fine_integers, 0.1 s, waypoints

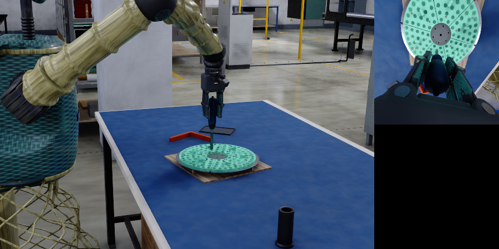R 696 -3 183, 0 1 -100, -99 -15 0, 34. Base. Camera 370 -1765 646, 12 95 -27, 99 -13 0
69622,-289,18289,-23790,20383,181,3384,0,0,0

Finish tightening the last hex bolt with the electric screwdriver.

69615,-238,18802,-23754,20344,175,2400,0,1,-9
